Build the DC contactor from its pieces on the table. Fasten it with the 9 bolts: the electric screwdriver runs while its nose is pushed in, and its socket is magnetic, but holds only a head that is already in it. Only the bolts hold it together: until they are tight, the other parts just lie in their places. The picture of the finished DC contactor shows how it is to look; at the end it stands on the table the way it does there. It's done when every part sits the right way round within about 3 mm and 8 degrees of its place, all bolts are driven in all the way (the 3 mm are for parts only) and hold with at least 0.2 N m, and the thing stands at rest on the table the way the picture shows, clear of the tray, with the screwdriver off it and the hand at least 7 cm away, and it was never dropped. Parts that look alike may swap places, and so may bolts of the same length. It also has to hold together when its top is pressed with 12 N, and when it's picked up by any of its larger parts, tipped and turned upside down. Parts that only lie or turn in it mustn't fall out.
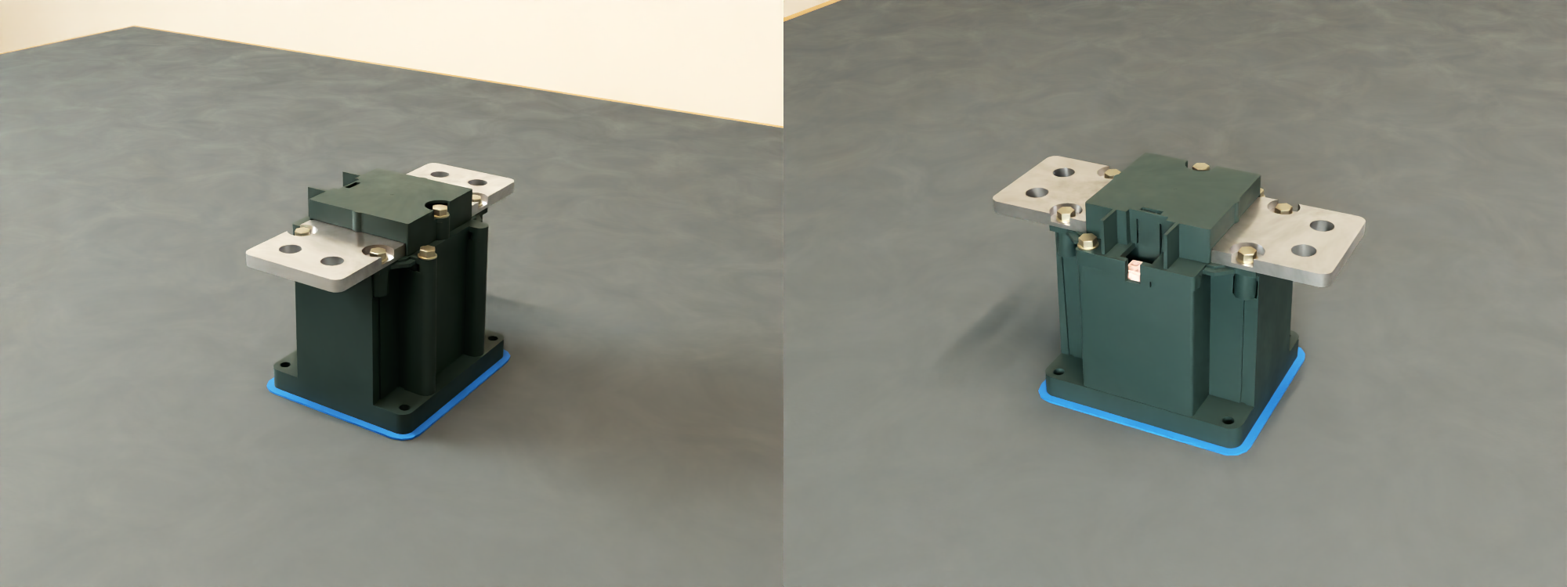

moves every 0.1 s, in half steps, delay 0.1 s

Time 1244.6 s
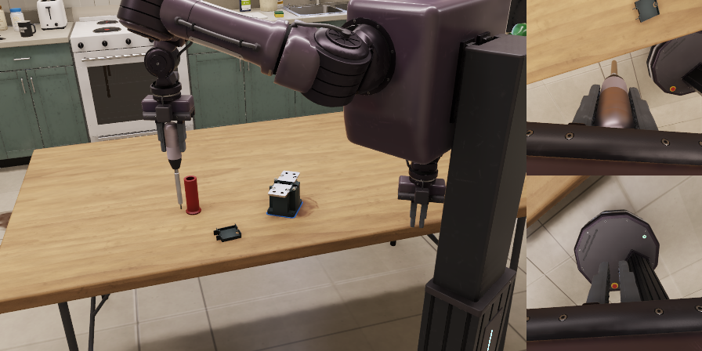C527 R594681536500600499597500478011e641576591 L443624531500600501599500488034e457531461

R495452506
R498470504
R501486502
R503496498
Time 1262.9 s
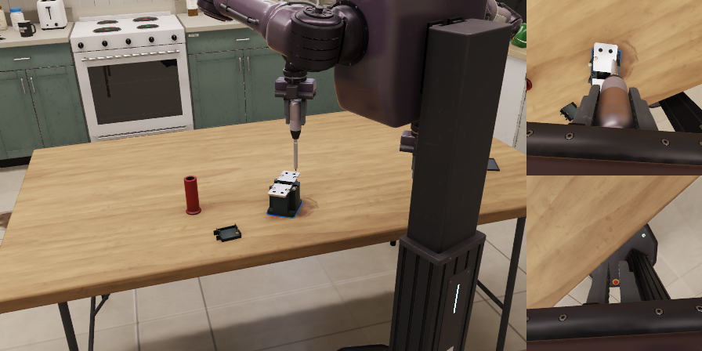C527 R603669575500600500592500461011e662572619 L519637606500600500596500471034e475540553

hold
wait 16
L499498496
L498502494
L498508494
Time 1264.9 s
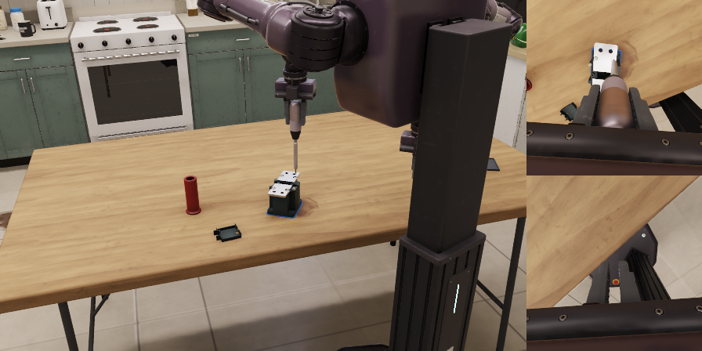C527 R604669575500600500592500461011e662572619 L519638606500600500596500471034e475540553

L499510496
L499508496
L499508496e506500505
L499506496
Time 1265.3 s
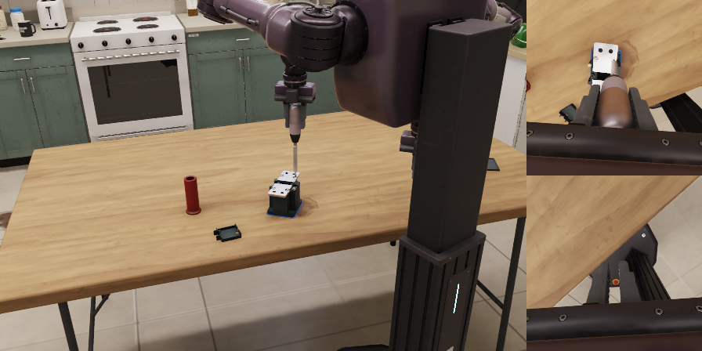C527 R603669575500600500592500461011e662572619 L518640606500600500596500471034e475541554

L500502497500500500500
L499500496
L498500497
L498500497
